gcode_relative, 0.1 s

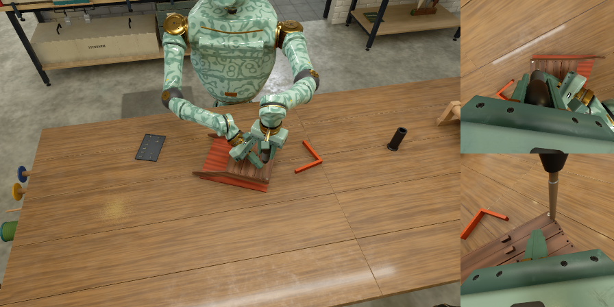R 601 155 91, 34 69 -64, 90 -44 0, 0. L 652 173 225, 0 0 -100, -37 -93 0, 34. Base. Camera 1370 120 1068, -64 -6 -77, -10 99 0

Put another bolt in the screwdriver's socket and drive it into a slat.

T2 G91 G1 X0.0 Y0.0 Z0.0 A0.0 B0.0 C0.0 S0.0
